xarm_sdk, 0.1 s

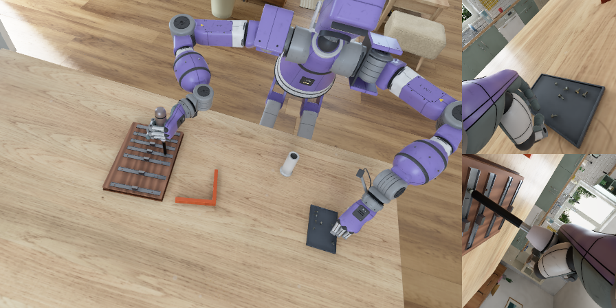R 543 -487 164, 36 -93 -9, 93 36 -7, 0, tips 36 64 102, 20 37 69, 5 36 69, -9 32 63. L 601 198 18, 5 -3 -100, -85 53 -5, 1, tips 18 -35 106, 18 -59 108, 6 -44 74, -10 -40 66. Base. Camera 1077 -156 902, -59 -5 -81, -26 96 13
right.set_servo_cartesian([543.3, -487.4, 164.0, -141.0, 83.4, 150.1])
right.set_gripper_position(0)
right.move_thumb(35.6, 63.7, 102.4)
right.move_index(19.8, 36.8, 69.3)
right.move_middle(5.1, 35.8, 68.7)
right.move_ring(-9.0, 32.4, 63.4)
left.set_servo_cartesian([601.1, 197.8, 18.4, -176.9, 0.0, -122.2])
left.set_gripper_position(10)
left.move_thumb(17.5, -35.0, 106.2)
left.move_index(18.5, -58.7, 108.0)
left.move_middle(6.0, -43.7, 73.9)
left.move_ring(-10.3, -40.2, 65.6)
base.move(0.0, 0.0, 0.0)

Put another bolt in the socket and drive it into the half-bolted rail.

right.set_servo_cartesian([543.0, -487.1, 164.3, -143.0, 83.1, 148.1])
right.move_thumb(34.8, 65.5, 101.3)
right.move_index(21.3, 45.5, 56.5)
right.move_middle(4.7, 42.8, 57.8)
right.move_ring(-9.8, 42.2, 55.9)
left.set_servo_cartesian([596.9, 195.1, 15.4, -176.9, 0.0, -123.2])
left.set_gripper_position(11)
left.move_thumb(17.6, -34.9, 106.6)
left.move_index(18.4, -58.5, 108.2)
left.move_middle(5.8, -43.7, 73.7)
left.move_ring(-10.3, -40.5, 65.4)
